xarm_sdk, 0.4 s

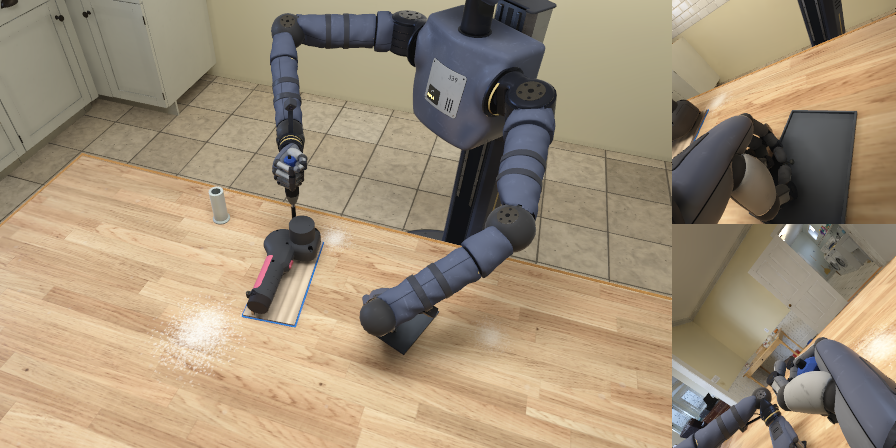R 555 52 264, -18 98 2, 98 17 8, 0, tips 37 65 102, 20 37 70, 5 36 70, -9 32 68, -21 29 65. L 498 327 -1, -20 4 -98, 52 85 -7, 0, tips 18 -36 106, 19 -57 108, 7 -44 74, -10 -40 66, -21 -40 59. Base. Camera 992 855 1016, -38 -60 -70, -84 53 0
right.set_servo_cartesian([554.8, 51.8, 263.5, 73.0, -85.3, -153.0])
right.set_gripper_position(0)
right.move_thumb(36.6, 65.2, 102.0)
right.move_index(19.5, 37.2, 69.7)
right.move_middle(5.0, 36.0, 69.7)
right.move_ring(-9.0, 31.8, 67.6)
right.move_little(-21.4, 28.8, 64.9)
left.set_servo_cartesian([497.6, 327.1, -1.3, -175.9, -10.8, 147.6])
left.set_gripper_position(0)
left.move_thumb(18.0, -36.4, 105.7)
left.move_index(18.8, -56.8, 108.3)
left.move_middle(6.6, -43.7, 74.4)
left.move_ring(-9.7, -39.8, 65.5)
left.move_little(-21.2, -39.6, 58.9)
base.move(0.0, 0.0, 0.0)

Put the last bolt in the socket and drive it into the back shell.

right.set_servo_cartesian([556.2, 52.4, 253.6, 77.0, -85.3, -156.8])
right.move_thumb(33.8, 74.3, 96.6)
right.move_index(20.1, 43.1, 54.7)
right.move_middle(5.2, 44.0, 52.7)
right.move_ring(-10.4, 41.8, 45.6)
right.move_little(-21.7, 39.0, 48.1)
left.set_servo_cartesian([496.4, 326.7, -7.8, -175.5, -11.0, 147.6])
left.move_thumb(17.2, -38.5, 106.7)
left.move_index(18.8, -51.8, 107.7)
left.move_middle(6.5, -43.2, 73.7)
left.move_ring(-9.7, -39.8, 65.6)
left.move_little(-21.0, -39.4, 58.1)
base.move(0.1, 0.0, 0.0)
